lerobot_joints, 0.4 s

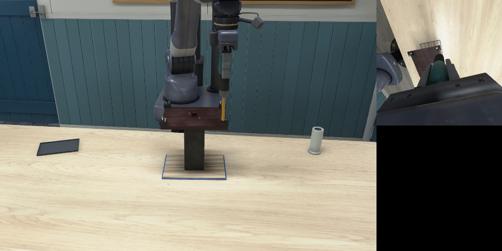R joints -21 35 48 1 97 -79, 545 194 361, -1 1 -100, 98 17 0, 34. Torso joints 466. Base. Camera 1507 201 649, -90 -10 -43, -11 99 -1
{"j1.pos": -21.3, "j2.pos": 35.2, "j3.pos": 48.3, "j4.pos": 1.2, "j5.pos": 96.7, "j6.pos": -78.6, "grip.pos": 31, "t1.pos": 466.3, "forward.pos": 0.0, "left.pos": 0.0, "turn_left.pos": 0.0}

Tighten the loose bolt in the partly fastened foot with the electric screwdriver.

{"j1.pos": -21.4, "j2.pos": 35.3, "j3.pos": 48.7, "j4.pos": 0.9, "j5.pos": 96.3, "j6.pos": -78.6, "grip.pos": 0, "t1.pos": 466.1, "forward.pos": 0.0, "left.pos": 0.1, "turn_left.pos": 0.0}
